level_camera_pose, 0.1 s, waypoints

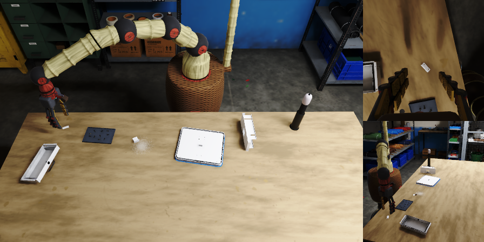R -606 1057 949, 0 100 0, 26 0 97, 75. Base. Camera 1893, 0 75 66, 100 0 0
R349764487500600500526500597075 B500500500

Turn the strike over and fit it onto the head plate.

R349765487500600500553499585070 B500499500
